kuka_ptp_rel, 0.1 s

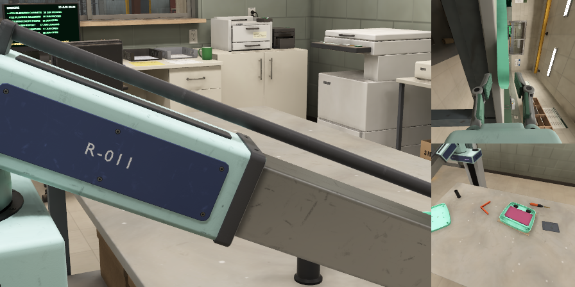R joints 17 67 277 277 82 -105 -24, 942 -42 10, -1 100 -1, 0 1 100, 45. Torso joints 675. Base. Camera 68 -632 473, 39 89 -23, 91 -41 -1

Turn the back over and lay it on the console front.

PTP_REL {A1 -0.21, A2 -0.02, A3 -0.6, A4 -0.6, A5 0.08, A6 0.19, A7 0.00}
